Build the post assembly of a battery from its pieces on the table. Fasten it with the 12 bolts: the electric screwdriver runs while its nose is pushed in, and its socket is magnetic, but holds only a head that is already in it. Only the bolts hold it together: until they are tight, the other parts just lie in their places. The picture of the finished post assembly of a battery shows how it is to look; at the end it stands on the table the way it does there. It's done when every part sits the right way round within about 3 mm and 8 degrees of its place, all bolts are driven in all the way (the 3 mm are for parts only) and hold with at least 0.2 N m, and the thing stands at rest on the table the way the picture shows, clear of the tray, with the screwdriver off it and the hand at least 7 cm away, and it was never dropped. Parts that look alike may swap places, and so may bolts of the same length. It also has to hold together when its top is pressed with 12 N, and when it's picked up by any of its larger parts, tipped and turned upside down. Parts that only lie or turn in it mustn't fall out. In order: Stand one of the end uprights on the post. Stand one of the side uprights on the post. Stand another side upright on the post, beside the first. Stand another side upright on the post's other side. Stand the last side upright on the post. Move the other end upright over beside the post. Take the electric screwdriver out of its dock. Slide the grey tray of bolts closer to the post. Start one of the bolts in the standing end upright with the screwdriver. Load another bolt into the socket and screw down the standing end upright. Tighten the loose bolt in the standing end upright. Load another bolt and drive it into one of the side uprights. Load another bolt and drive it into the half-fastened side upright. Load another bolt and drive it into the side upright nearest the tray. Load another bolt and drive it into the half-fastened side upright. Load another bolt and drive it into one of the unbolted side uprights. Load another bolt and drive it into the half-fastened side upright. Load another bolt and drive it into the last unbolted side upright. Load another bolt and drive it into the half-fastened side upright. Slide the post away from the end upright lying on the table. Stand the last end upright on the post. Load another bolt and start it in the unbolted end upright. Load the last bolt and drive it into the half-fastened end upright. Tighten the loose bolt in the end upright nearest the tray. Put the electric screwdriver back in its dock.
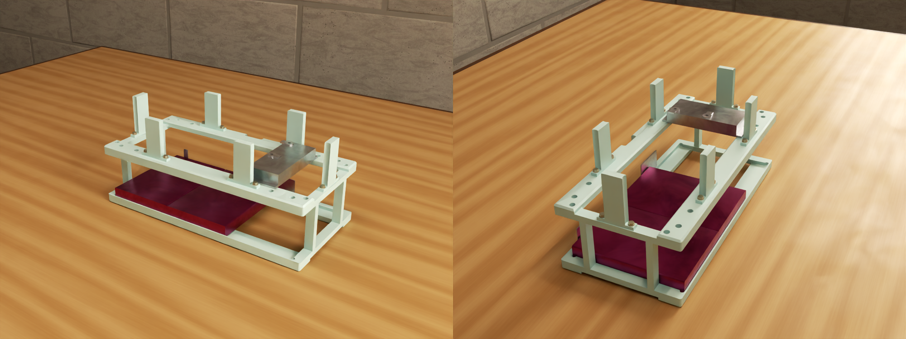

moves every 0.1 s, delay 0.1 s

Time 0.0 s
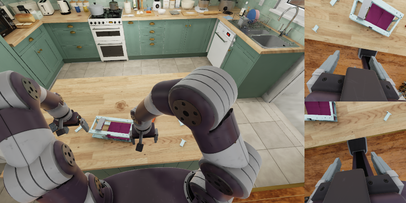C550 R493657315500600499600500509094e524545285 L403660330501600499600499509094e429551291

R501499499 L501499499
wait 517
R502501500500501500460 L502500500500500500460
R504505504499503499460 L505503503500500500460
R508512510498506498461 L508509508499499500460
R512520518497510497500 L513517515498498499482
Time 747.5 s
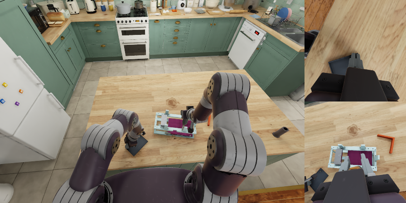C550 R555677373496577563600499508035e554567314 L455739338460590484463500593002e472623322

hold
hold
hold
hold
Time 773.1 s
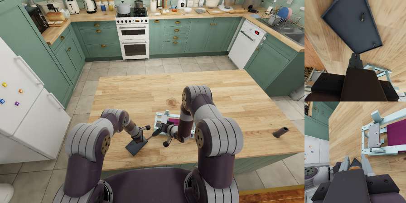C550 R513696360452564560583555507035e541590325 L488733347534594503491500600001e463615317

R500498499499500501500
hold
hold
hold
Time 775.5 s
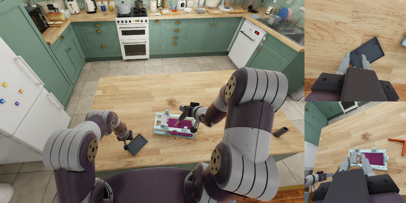C550 R549654365477566572597519513035e556552298 L458727346505599515600494504034e455606310

R535497507499505493500 L491498498502512505500
R536499506499506493500 L496499499501506502500
R534500505499505493500
R528505504497504493500 L499499498
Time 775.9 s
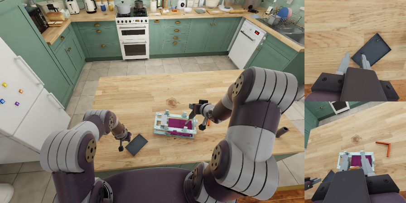C550 R564654368489568572599510506035e559552297 L455726346503599517599500487034e453605309

R519510504495502494500
R506518503494499496500
R495523502494497498500
R486528501495497498500
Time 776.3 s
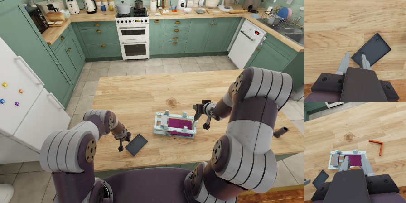C550 R570660370494574567600503506035e562555301 L455726346502599517599500488034e453605309

R484528500497498499500
R488521498
R493511498
R497504498
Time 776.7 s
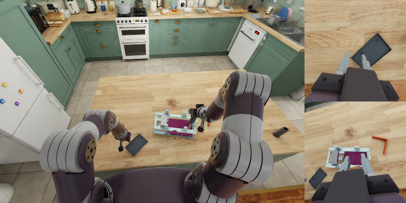C550 R565671371494577564600502508035e562562308 L455726345502599517599500488034e453605309

hold
R499498499
hold
hold
hold
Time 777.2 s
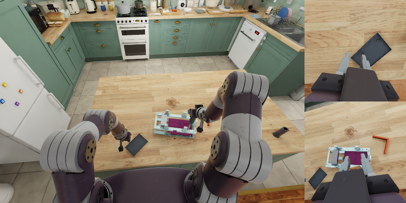C550 R565672371493577564600502508035e561563309 L455726345502599517599500488034e453605309

hold
hold
hold
hold
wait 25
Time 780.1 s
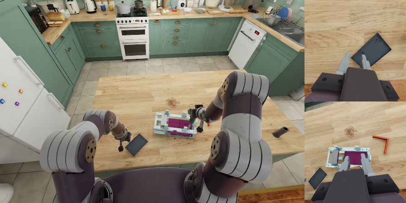C550 R565672371493577564600502508035e561563309 L455726345502599517599500488034e453605309

hold
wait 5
R498499498
R497500498
R497501499
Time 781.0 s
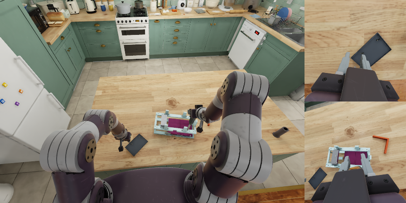C550 R565672371494577564600502508035e561564309 L455726345502599517599500488034e453605309

R498501499
R499501498
R499501498
hold
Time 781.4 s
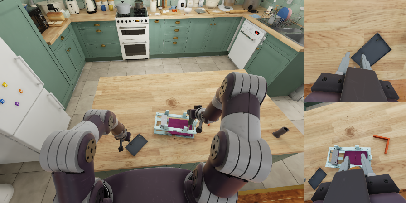C550 R564674371494577564600502508035e561564309 L455726345502599517599500488034e453605309

R499500499
R499500499
R499500498
R499500498
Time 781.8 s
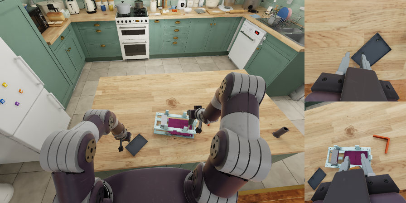C550 R564674371494577564600502508035e561565310 L455726345502599517599500488034e453605309

hold
R500499499
R499500499
hold
